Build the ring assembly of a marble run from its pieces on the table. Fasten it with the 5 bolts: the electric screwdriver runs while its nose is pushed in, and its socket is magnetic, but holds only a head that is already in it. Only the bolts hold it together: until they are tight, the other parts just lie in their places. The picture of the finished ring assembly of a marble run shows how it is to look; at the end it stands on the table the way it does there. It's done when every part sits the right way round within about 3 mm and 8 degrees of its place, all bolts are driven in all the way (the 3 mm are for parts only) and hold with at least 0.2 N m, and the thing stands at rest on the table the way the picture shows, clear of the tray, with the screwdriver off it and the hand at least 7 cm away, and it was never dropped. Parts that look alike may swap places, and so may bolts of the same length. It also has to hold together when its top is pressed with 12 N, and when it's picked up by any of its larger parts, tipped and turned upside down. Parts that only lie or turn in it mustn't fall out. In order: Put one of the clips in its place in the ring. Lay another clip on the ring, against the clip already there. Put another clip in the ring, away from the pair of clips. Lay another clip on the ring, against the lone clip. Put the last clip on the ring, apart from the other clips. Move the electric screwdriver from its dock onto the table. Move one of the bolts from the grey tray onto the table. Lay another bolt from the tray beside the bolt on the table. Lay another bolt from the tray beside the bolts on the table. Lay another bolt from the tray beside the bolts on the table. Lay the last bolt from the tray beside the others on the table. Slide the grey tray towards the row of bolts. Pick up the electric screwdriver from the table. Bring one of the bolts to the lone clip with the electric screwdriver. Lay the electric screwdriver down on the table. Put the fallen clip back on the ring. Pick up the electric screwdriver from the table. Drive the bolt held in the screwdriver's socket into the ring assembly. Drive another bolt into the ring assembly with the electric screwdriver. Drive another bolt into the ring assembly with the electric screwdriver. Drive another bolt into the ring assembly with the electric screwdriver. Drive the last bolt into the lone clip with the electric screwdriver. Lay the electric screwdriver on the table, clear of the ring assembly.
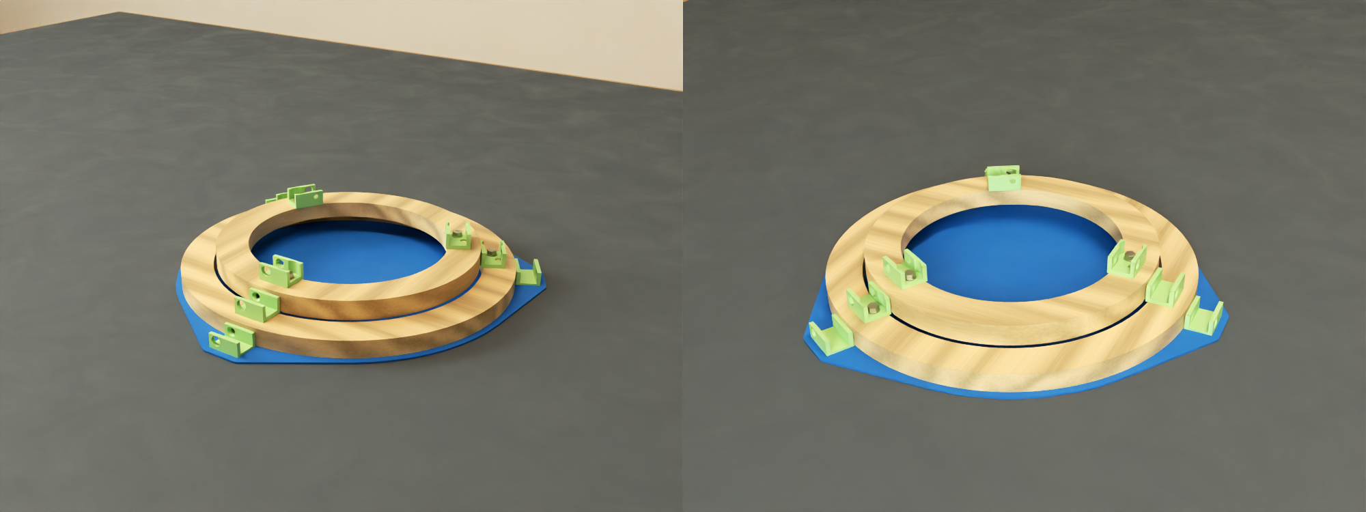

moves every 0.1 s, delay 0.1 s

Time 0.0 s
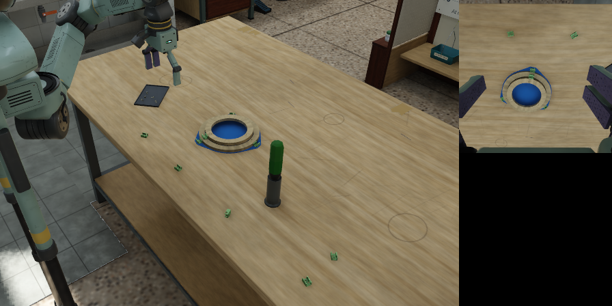C539 R450667540500600500438500579120e380643583

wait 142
R501503499500500500495e497497499
R502509497500499500500e493491496
R504519493500498500481e494491497
R506530489500497500500
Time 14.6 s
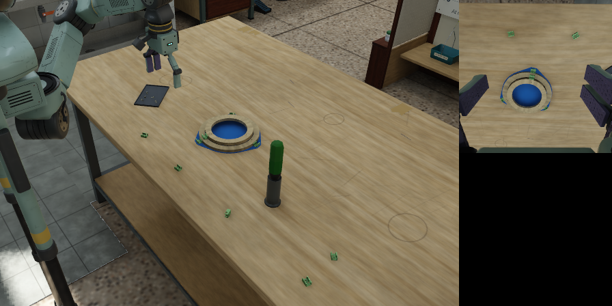C539 R451671539500600500437500578107e378640582

R509538487500497500477
R510543485500497500500
R510546484500496499471e511511503
R510547484500496499500
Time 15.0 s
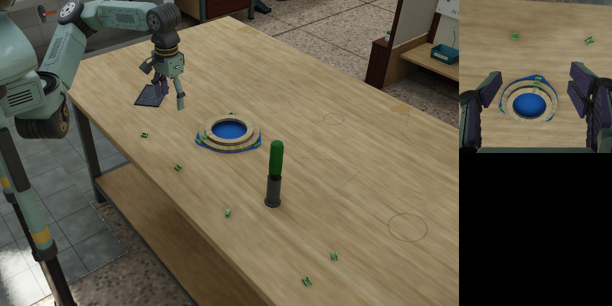C539 R455688532500600501434499575077e382644583

R510547485499496500472
R511548486499496500500
R510546487500496499476
R509541488500496499500
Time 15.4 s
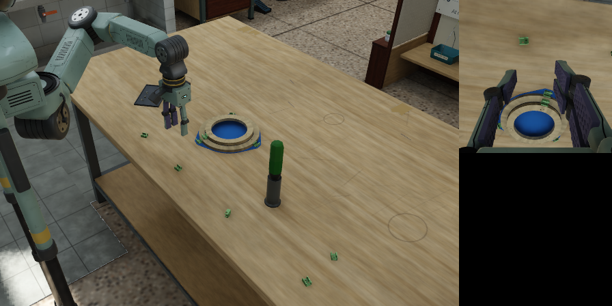C539 R459708527500600500429500571041e390650584

R507533490500497499489
R505523493500498499500
R503514496
R501506498500499500500
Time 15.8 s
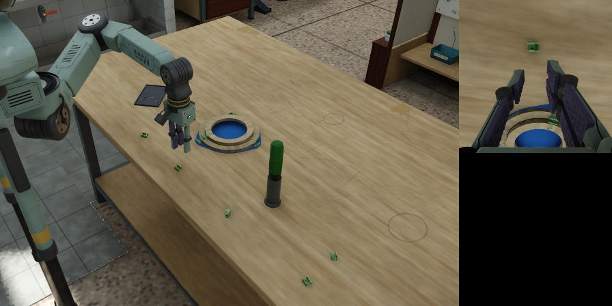C539 R461718523500600500427500569030e394654584

hold
hold
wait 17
R500501500
R500504499
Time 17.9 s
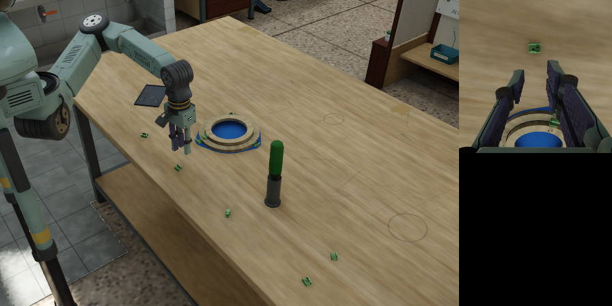C539 R462719523500600500427500568030e394654584

R499509497
R498515495
R497519495
R497520495
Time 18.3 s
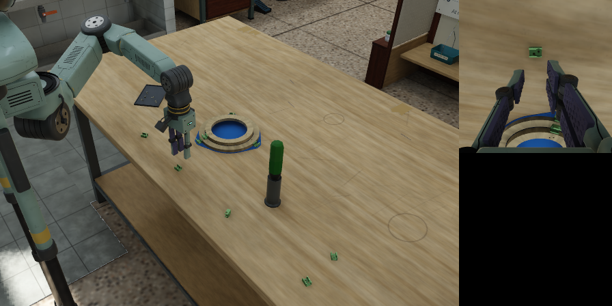C539 R461724522500600500427500568030e396656584

R497518496
R498514497
R499511498
R500508499
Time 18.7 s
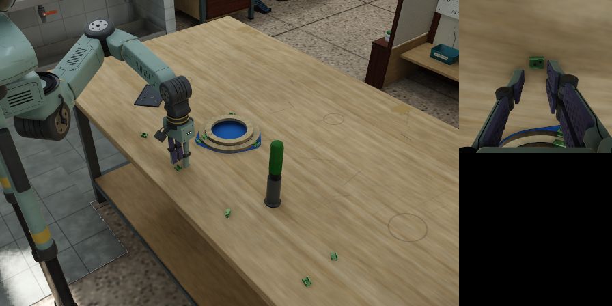C539 R460731520500600500427500568030e397659584

R500505500
hold
hold
hold
hold
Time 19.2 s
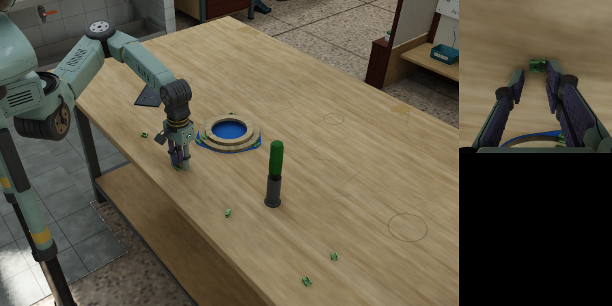C539 R460732520500600500427500568030e397659585

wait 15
R500500501
R500500502
hold
hold
R500500500500500500482
hold
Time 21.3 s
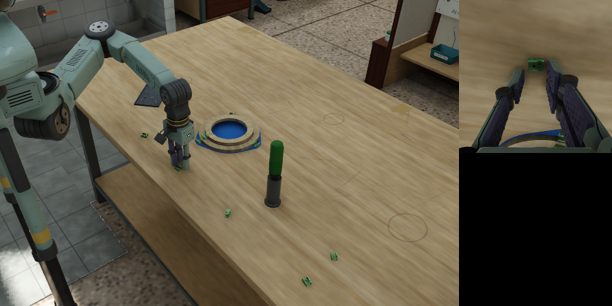C539 R460732521500600500427500568030e397659585

hold
hold
hold
hold
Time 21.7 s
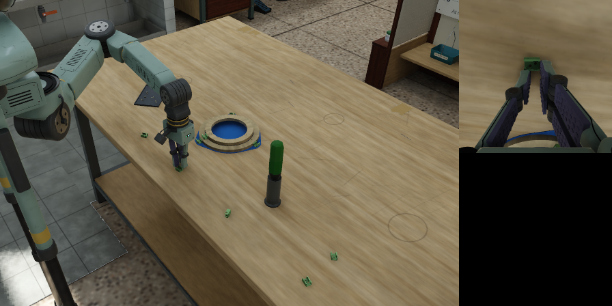C539 R460732521500600500427500568012e397659585

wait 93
R500500500500500500514
hold
hold
hold
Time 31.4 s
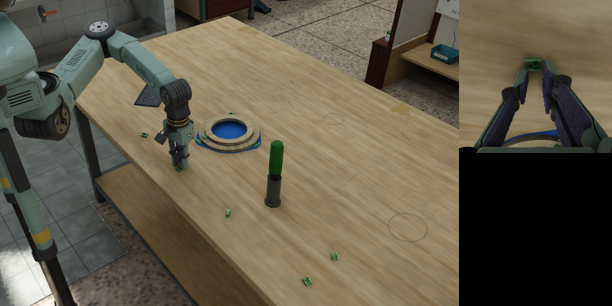C539 R460732521500600500427500568027e397659585

R500500500500500500505
hold
hold
R501500499
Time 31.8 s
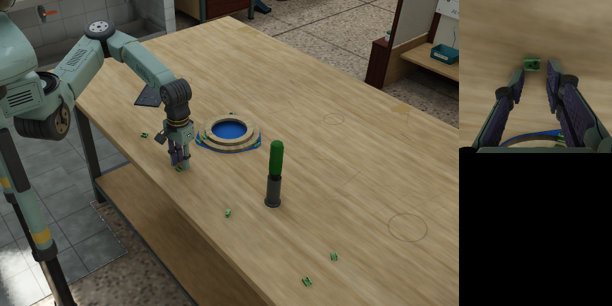C539 R460732521500600500427500568030e397659585

R502500498
R502501497
R501502498
R500502499499501500500
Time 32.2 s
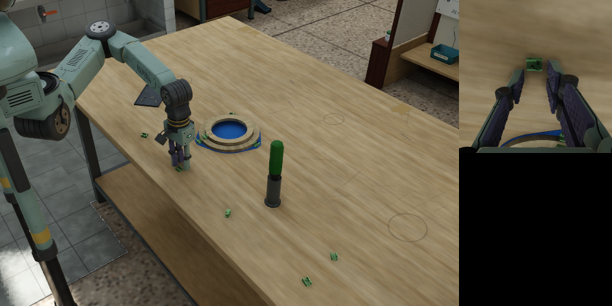C539 R461732520500600500427500568030e398659584

hold
R500500500500500500500
hold
hold
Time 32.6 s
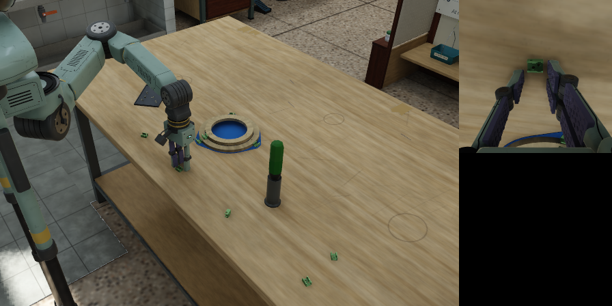C539 R461732520500600500427500569030e398660584

hold
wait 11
R500500500500500500482
hold
hold
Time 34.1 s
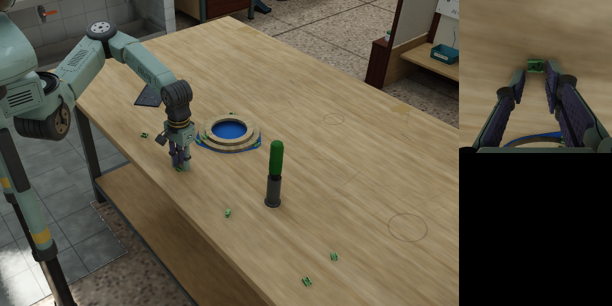C539 R461732520500600500427500568020e398660584

hold
hold
R500500500500500500492
hold
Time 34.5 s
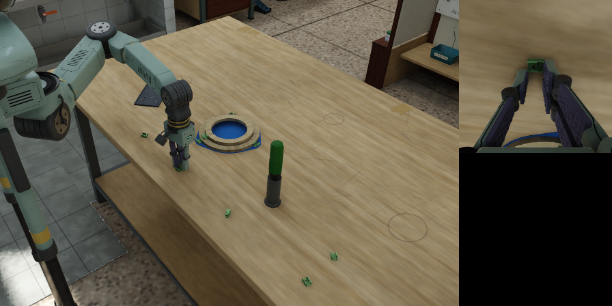C539 R461732520500600500427500568019e398660584

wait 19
R500499500
R500496500
R501492502
R503486508500498500500
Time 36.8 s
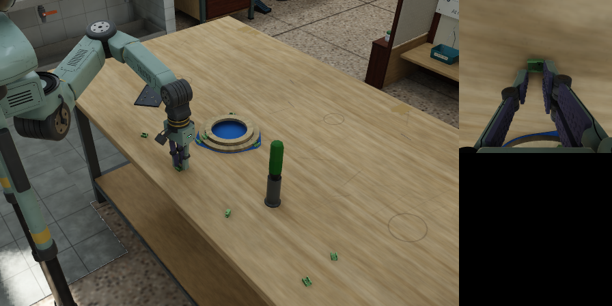C539 R461731520500600500427500569019e398659584

R506481516500496500500
R513478526500493500500
R519478534500491500500
R524484541500489500500
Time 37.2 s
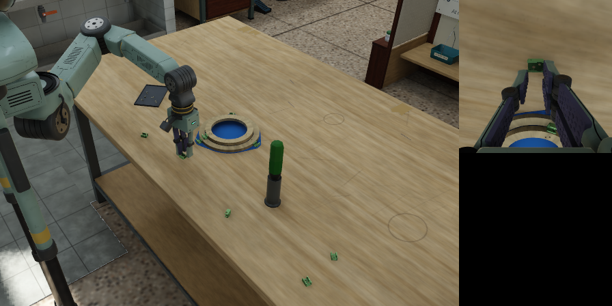C539 R466722530500600500421500562019e393656585

R526490544500488500500
R527496548501487500500
R528498551501487500500
R527500549501487499500
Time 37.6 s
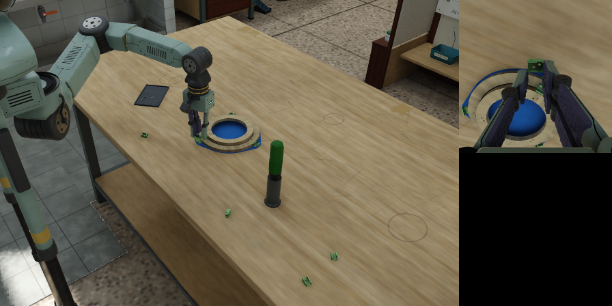C539 R476720549499600499412500547019e393656585

R526501548501487499500
R525501548501487499500
R524502547501487500500
R524503546501487500500
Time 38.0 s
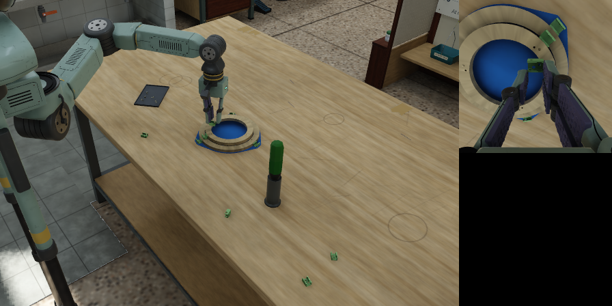C539 R487720569500600499404500529019e398658584

R524504546501487499500
R524505543501489499500
R522504539501490499500
R517504529501492500500
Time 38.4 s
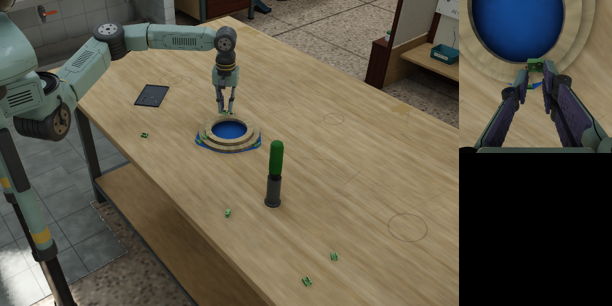C539 R496721587500600499401500513019e406661582

R511503518501495499500
R505502507501498499500
hold
hold
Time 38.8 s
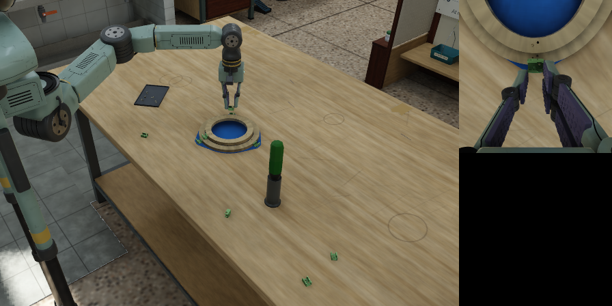C539 R499722592500600500400500509019e409662581

hold
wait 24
R501502501
R503505501
R503510500
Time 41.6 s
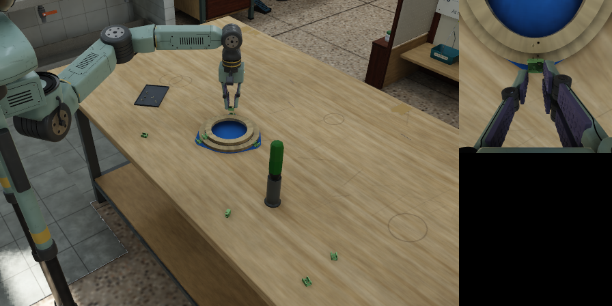C539 R499723592500600500400500509019e409663581

R502513500
R501512500
R501509499
hold
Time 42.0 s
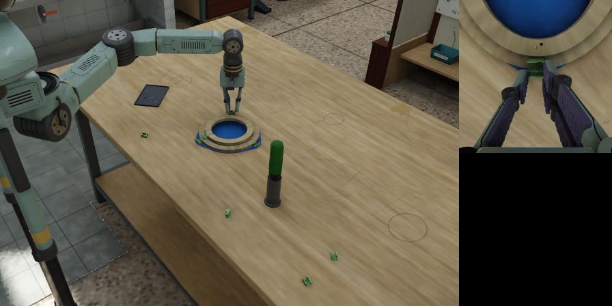C539 R500728592500600500400500509019e410665581

R500503499
hold
hold
hold
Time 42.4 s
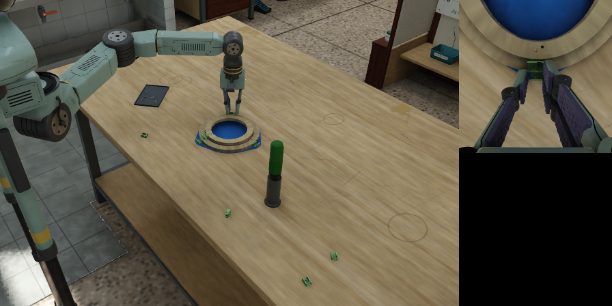C539 R500728591500600500400500509019e410665581

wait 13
R499501500
hold
R498502499
R498502499
R498502499
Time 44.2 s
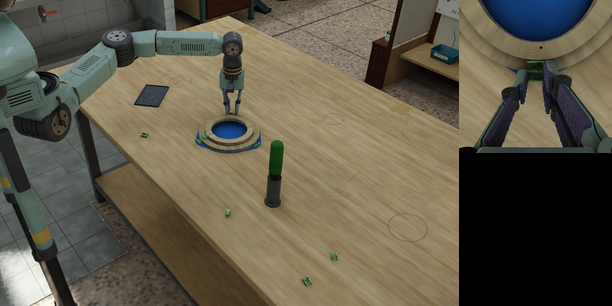C539 R499729591500600500400500509019e409665581

hold
hold
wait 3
R500501500500500501506
R500502501
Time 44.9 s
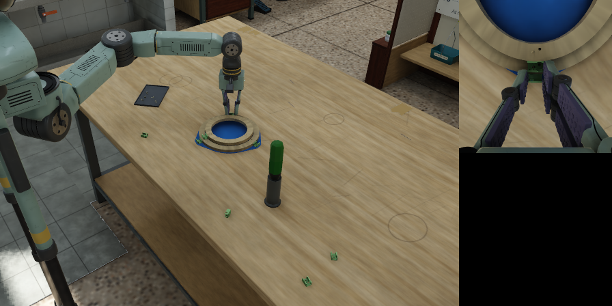C539 R499729591500600500400500509019e409666581

R500502501500500500509
hold
R500501500501500500500
hold
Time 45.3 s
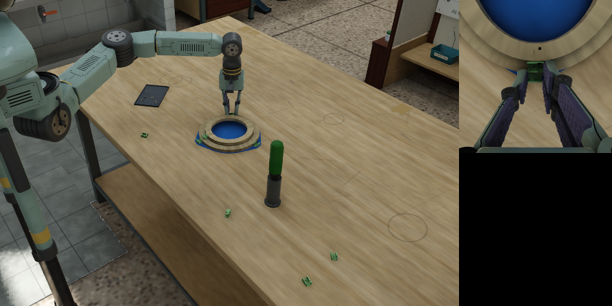C539 R499729591500600500400500509020e409666581

R500501500500500500515
R500501500500500500507
R500500500
hold
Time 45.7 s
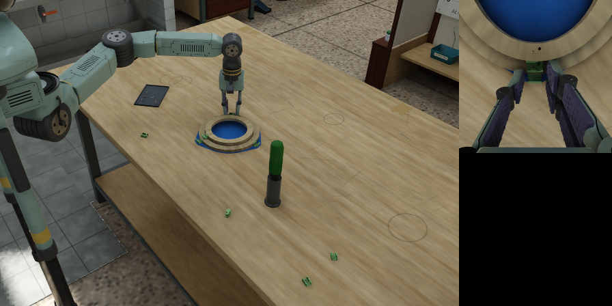C539 R499730591500600500400500509027e409666581

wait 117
R500498500
R500495500
R498491499
R493487498500501500504
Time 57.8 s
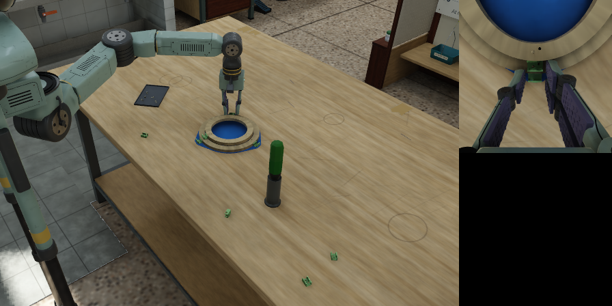C539 R499728591500600500400500509027e409665581

R484485495
R473485492500502500500
R463487488500502500496
R455490486499503500500
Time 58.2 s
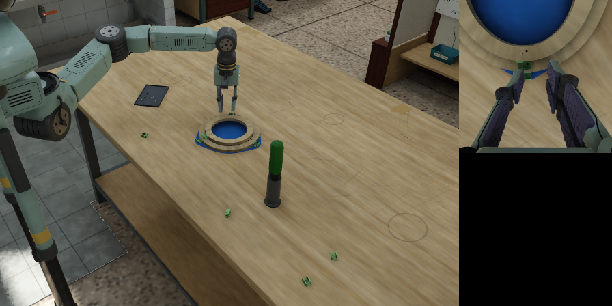C539 R491722588501600501401500511031e398660584

R452493485499503501500
R450496484499503501500
R450499483499503501500
R448501484499504501500
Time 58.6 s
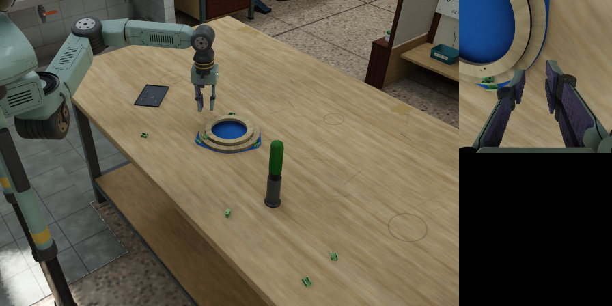C539 R472720582501600501401501515027e378657587

R448501484500504501500
R449500485500503501505
R450500484499503501500e453494493
R450499484499503501500
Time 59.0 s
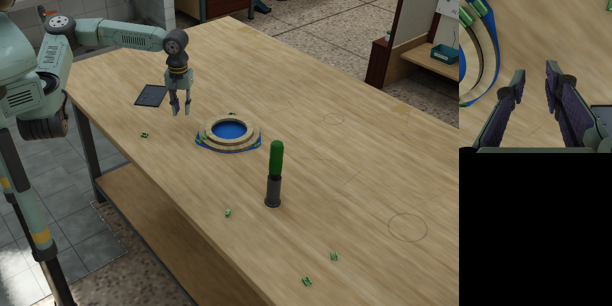C539 R451720576501600501402501519032e358655586

R453499484499503501497
R457499487499503501500
R465500490499503501500
R475499492
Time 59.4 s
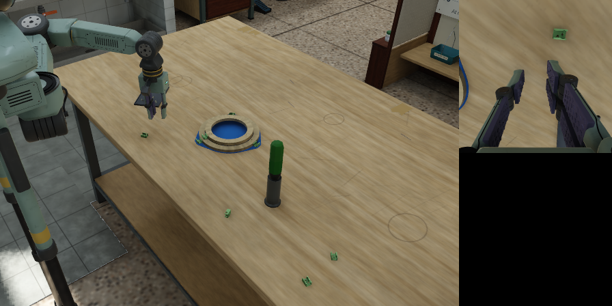C539 R432719570501600501403500524030e341654581

R486500495
R494500498
hold
hold
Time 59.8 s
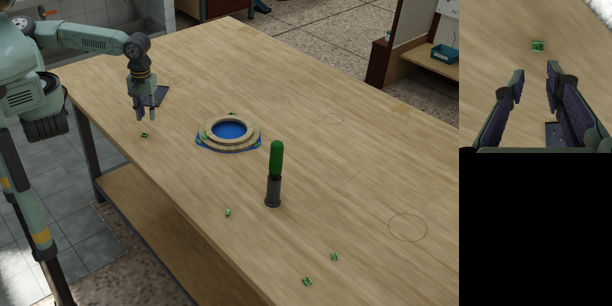C539 R427719568500600500403500525030e337655580

hold
hold
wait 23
R499502498
R498504496500501500500
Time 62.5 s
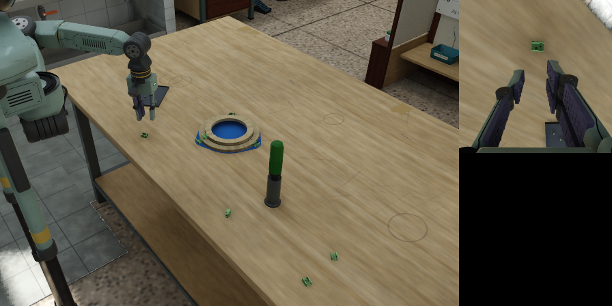C539 R427719568500600500403500525030e337655580

R497510493500502500500
R496516490500503500500
R495520488500503500500
R496521488500503500500
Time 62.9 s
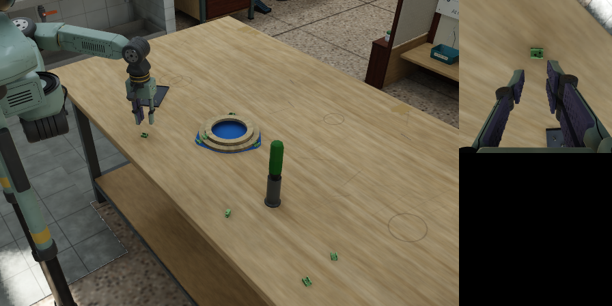C539 R426724565500600500404500528030e337657580

R497518491
R497515494500501500500
R498511497
R500507499
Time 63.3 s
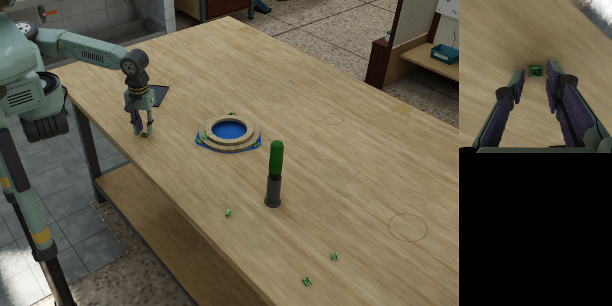C539 R424731561500600500405500530030e337660581

R501504501
R500501501
hold
R500500500500500500495
